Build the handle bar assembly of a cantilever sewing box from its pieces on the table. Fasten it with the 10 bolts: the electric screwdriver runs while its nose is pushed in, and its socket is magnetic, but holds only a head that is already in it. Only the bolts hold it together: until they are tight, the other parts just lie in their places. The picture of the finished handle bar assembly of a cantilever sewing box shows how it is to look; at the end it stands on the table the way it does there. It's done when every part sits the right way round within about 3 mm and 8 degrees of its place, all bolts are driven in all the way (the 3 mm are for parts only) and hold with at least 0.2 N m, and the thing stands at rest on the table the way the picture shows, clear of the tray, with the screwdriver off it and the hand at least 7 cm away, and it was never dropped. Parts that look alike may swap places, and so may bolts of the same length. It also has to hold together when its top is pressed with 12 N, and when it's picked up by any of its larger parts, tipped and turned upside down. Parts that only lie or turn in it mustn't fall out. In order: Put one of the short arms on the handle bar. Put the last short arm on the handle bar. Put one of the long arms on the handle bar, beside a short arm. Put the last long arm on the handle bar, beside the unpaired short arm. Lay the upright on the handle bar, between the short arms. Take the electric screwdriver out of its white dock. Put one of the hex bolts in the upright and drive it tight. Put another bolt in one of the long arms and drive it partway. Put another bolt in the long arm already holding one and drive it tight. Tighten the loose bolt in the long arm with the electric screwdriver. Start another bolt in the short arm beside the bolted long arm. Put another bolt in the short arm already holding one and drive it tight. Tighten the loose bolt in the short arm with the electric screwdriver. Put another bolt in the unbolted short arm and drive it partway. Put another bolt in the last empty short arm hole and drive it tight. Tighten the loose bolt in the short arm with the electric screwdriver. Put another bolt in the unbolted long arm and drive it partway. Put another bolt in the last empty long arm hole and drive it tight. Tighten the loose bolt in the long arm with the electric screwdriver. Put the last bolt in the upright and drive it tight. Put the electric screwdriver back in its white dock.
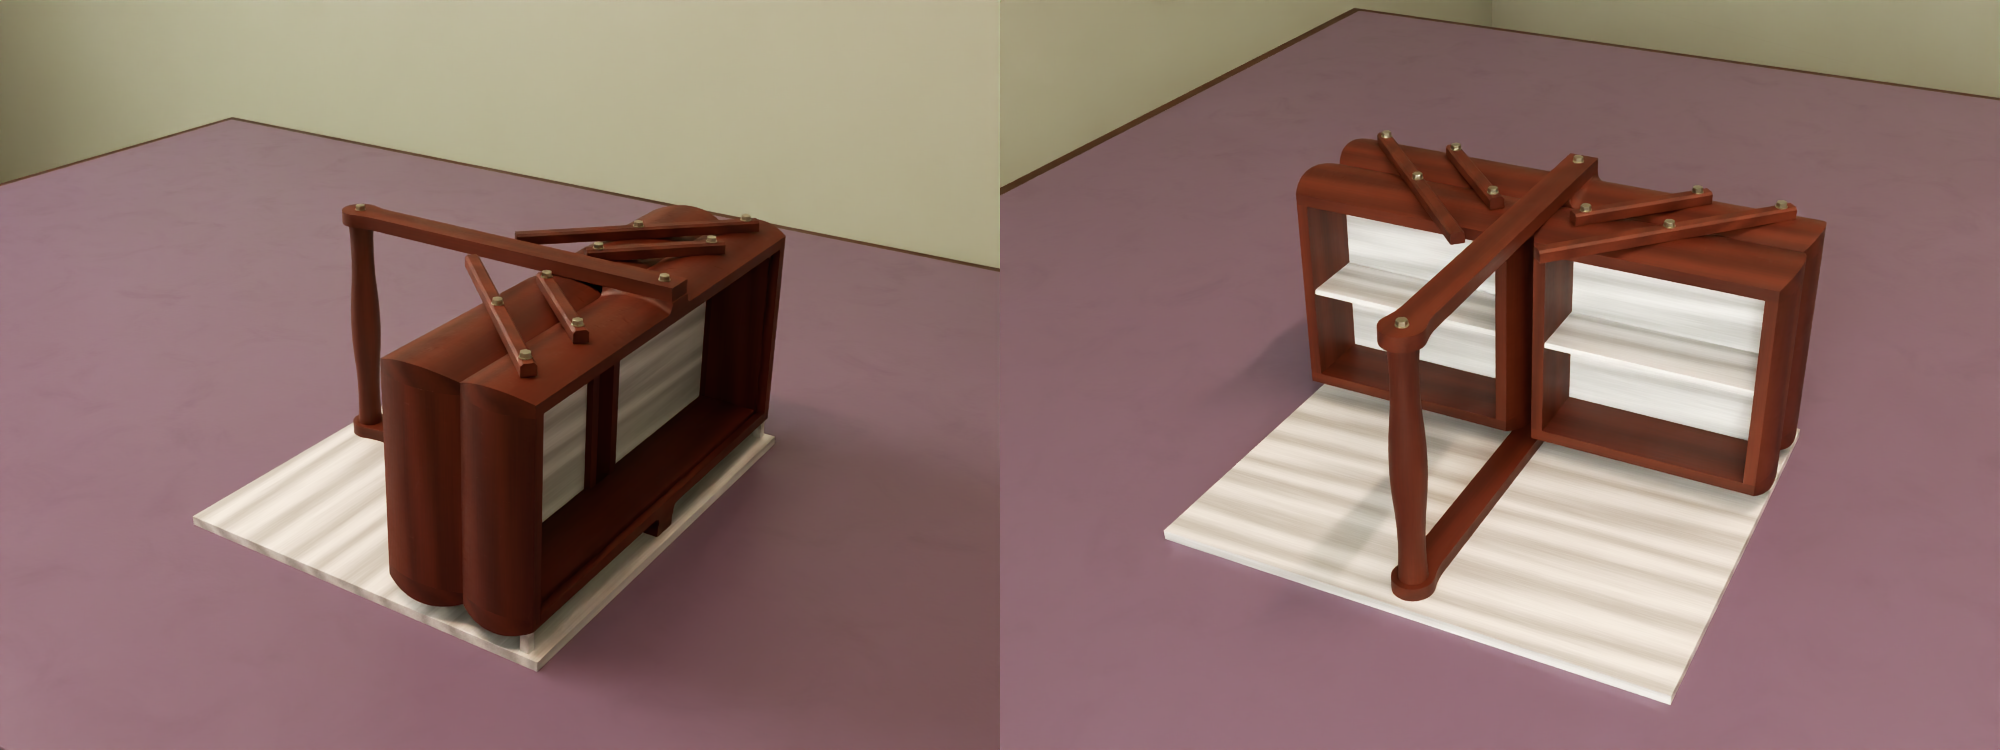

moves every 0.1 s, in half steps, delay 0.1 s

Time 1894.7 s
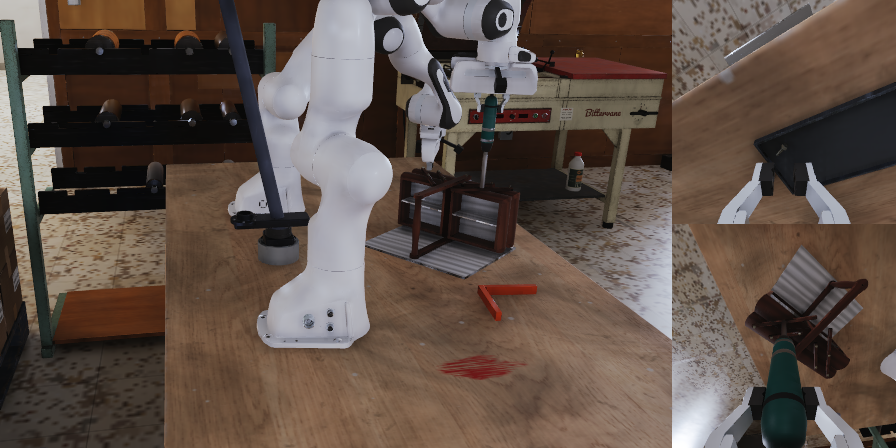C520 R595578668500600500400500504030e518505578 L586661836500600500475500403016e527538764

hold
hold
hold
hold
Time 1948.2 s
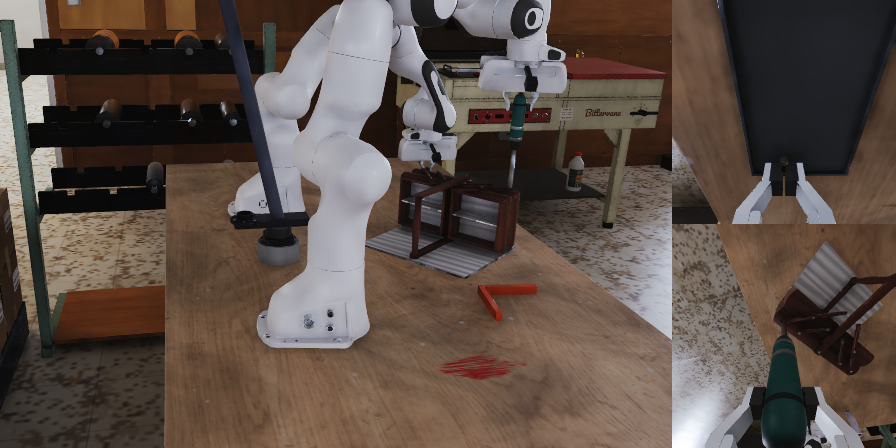C520 R613577670500600500400500504030e530509583 L583663836500600500402500480001e524537768

R426444481 L484460424491500502500
R409452475 L483464405487502501500
R405456474 L482462399482502499500
R407454476 L482460401475502500500
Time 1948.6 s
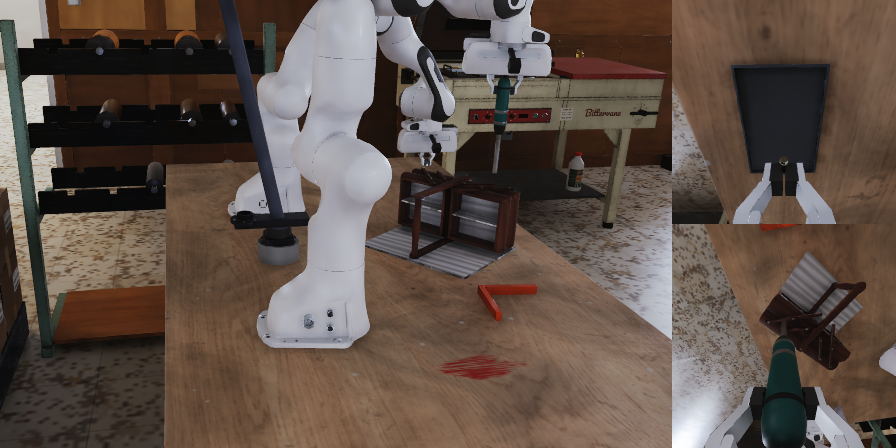C520 R599566666500600500400500504030e518505577 L581653822500600495402499481001e518526761

R409452477 L482464399471504499500
R411454476 L483466397471504499500
R410454473 L481464396471502499500
R408456473 L481464394471504499500
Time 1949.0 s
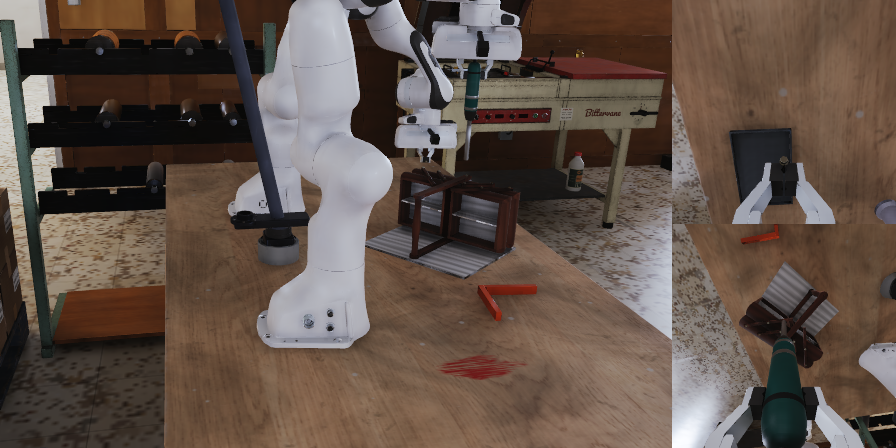C520 R580557661500600500400500504030e502503569 L577645800501597478401498483001e508517757

R407456475 L482466392469504498500
R417460477 L483468395469502498500
R433466481 L485466397469502498500
R452474486500500500500 L482464399469504498500
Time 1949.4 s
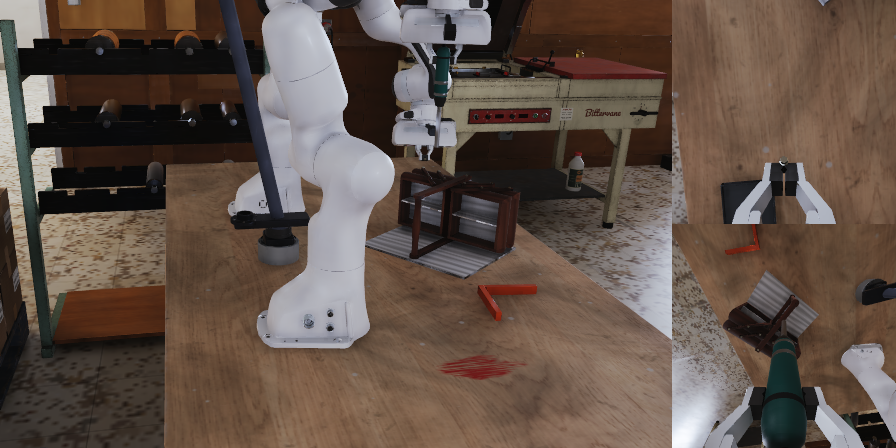C520 R561548655500600500400500504030e488504560 L573638778502591459401496486001e499511752

R469482492 L481466396472504497500
R484490496 L483466397472502497500
L484466399472502497500
R500498500 L484466399470502497500
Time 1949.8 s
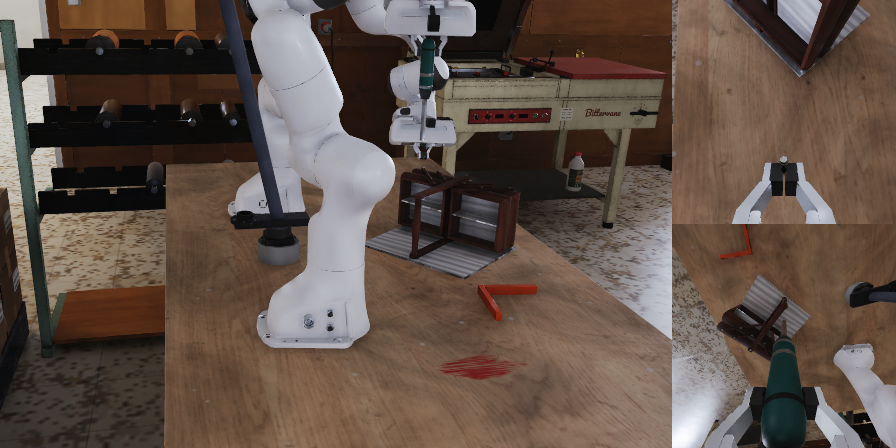C520 R554545653501600500400501504030e483505557 L570632759503582443401495488001e491507748

L482466399470504497500
L482466399469504498500
L482464401471502499500
L484466401472502497500
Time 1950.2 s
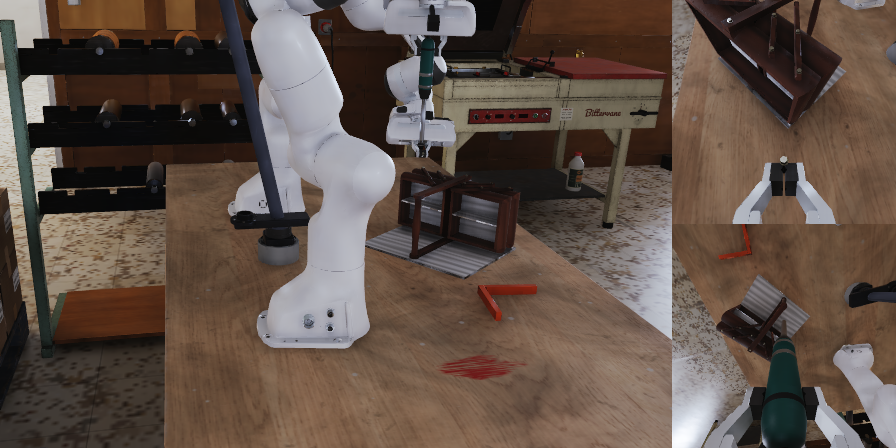C520 R553545653500600500400500504030e483505557 L566625738503569428400496491001e484505744

L486466400470502495500
L485466397470502497500
L483466397470502497500
L483470397472500497500
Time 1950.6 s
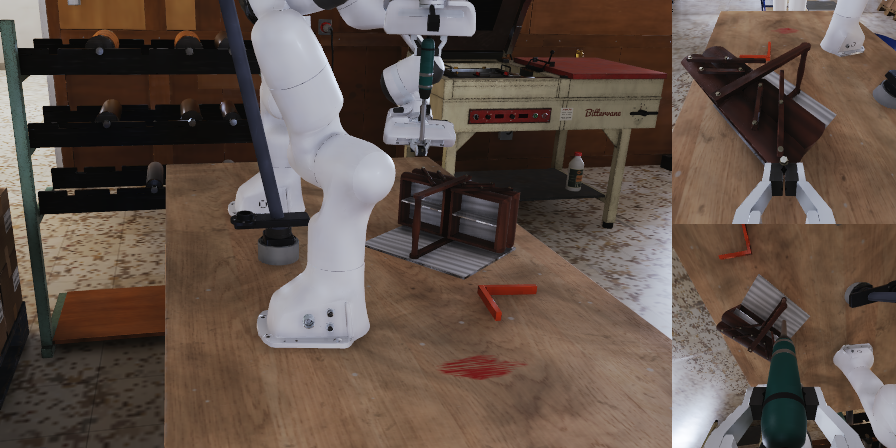C520 R553545653500600500400500504030e483505557 L562617714503551414400496494001e480504740

L483476397472500497500
L483482395470502495500
L484488393470502495500
L480492392474500498500
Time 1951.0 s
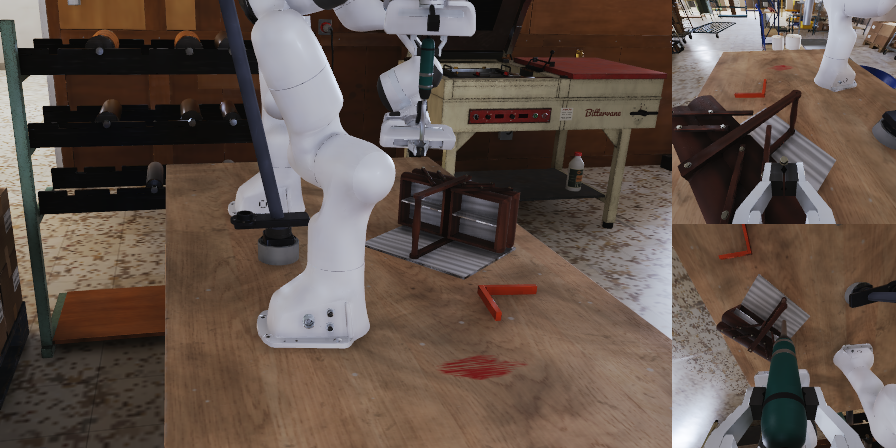C520 R553545653500600500400500504030e483505557 L559612695504536407400497495001e479503737

L479494396478500498500
L482500399482500498500
L488508400486500497500
L492516409
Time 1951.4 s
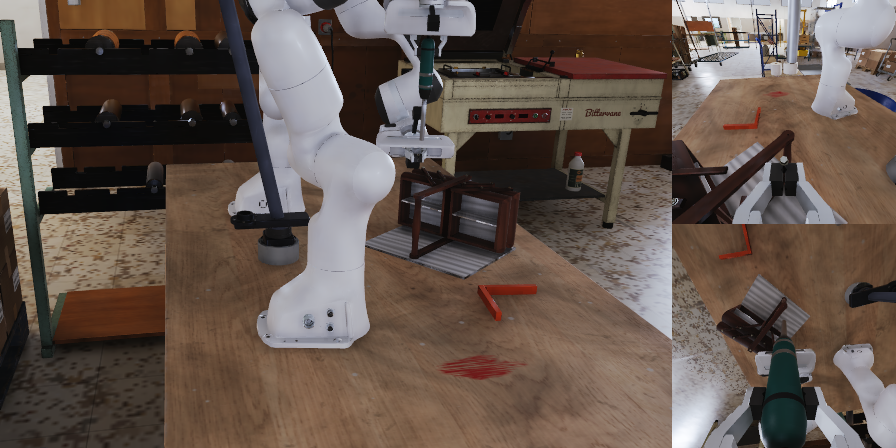C520 R553545653500600500400500504030e483505557 L554610670504517402400500496001e483505733

L497520423
L499518446
L503514466500498502500
L502508482
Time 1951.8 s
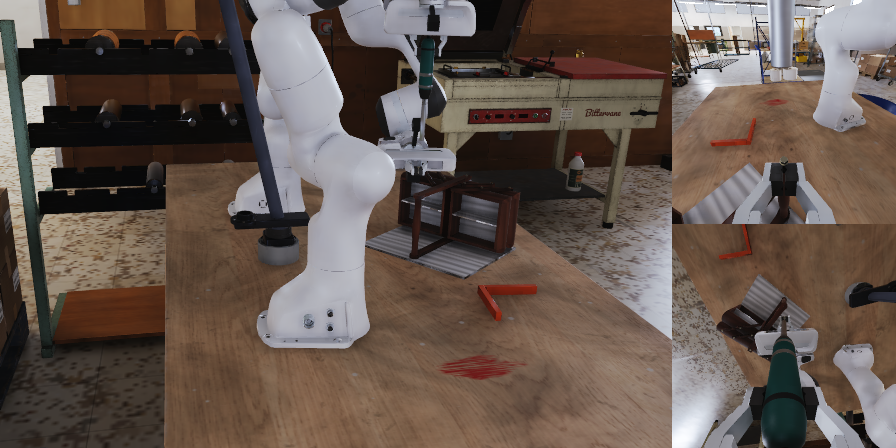C520 R553545653500600500400500504030e483505557 L553613655503514401400500497001e490507729

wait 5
R500498500
hold
hold
hold
hold
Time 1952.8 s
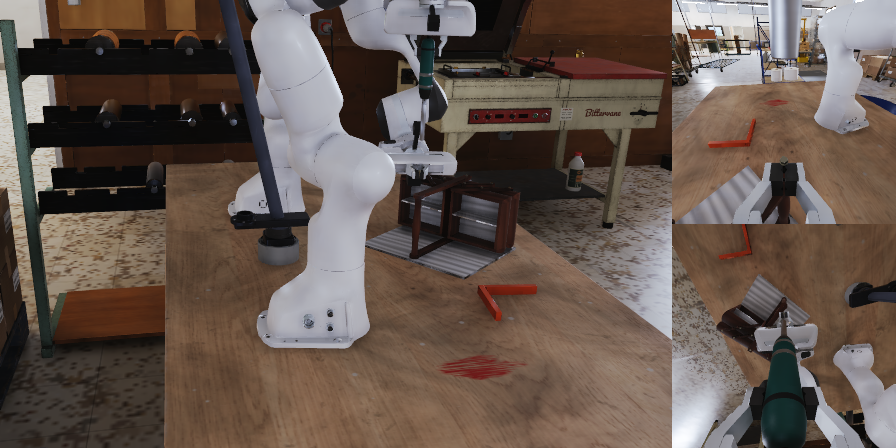C520 R553545653500600500400500504030e483505557 L554615652504514401400500496001e492507728

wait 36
R500502500
R500508500
R500520498
R499538498
R499550498
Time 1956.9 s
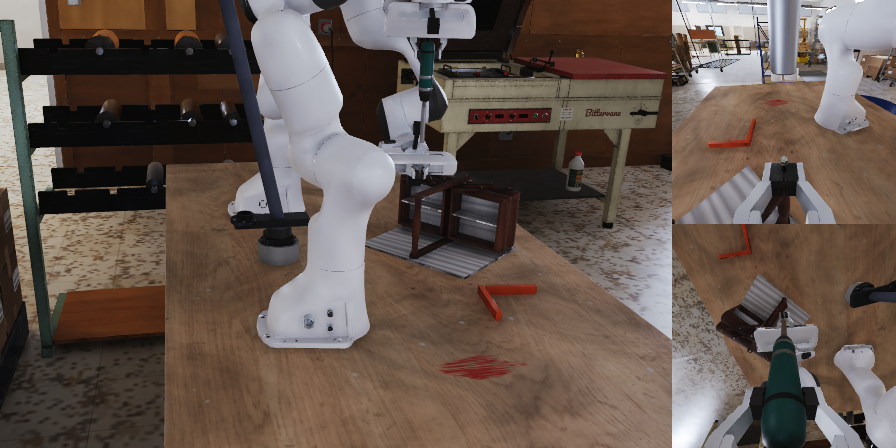C520 R553547653500600500400500504030e483505556 L554615652504514401400500496001e492507728

R499552498
R500544498
R500530498
R500516498
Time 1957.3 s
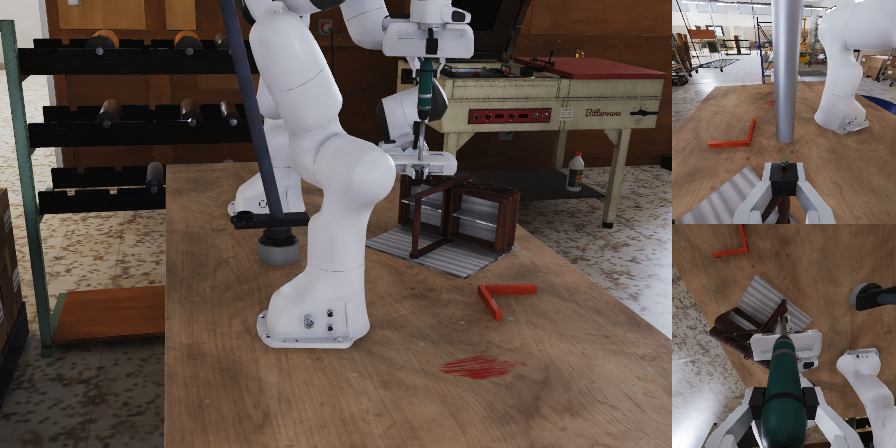C520 R553558652500600500400500504030e482506556 L554615652504514401400500496001e492507728

hold
R500500500
hold
hold
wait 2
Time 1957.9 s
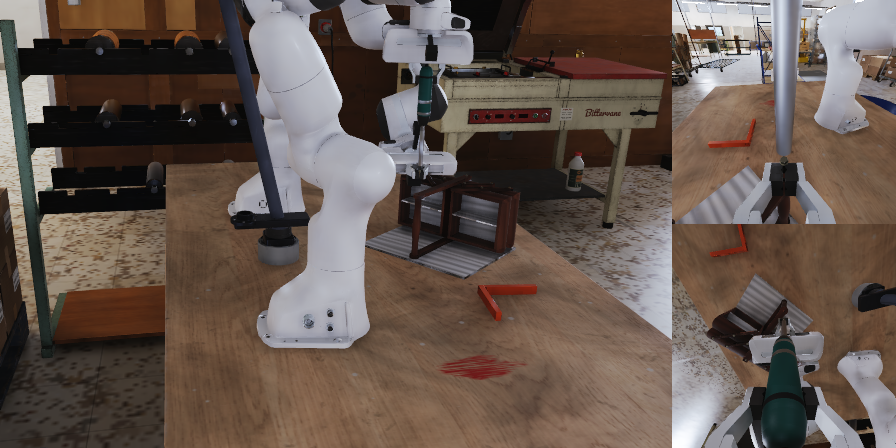C520 R553560652500600500400500504030e482506555 L554615652504514401400500496001e492507728

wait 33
R500502500500506500500
R500508500500520500500
R500510500500534500500
R500508500500538500500 L500498500
R500506500500536500500
